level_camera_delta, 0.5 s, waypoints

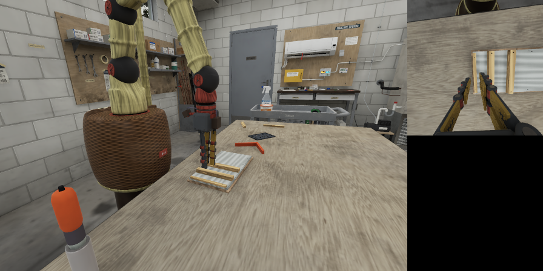R 2 280 599, -2 100 1, 49 0 87, 24. Base. Camera 1141, -1 29 96, 100 3 0

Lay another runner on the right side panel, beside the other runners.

R501488501500500500500 B500500500
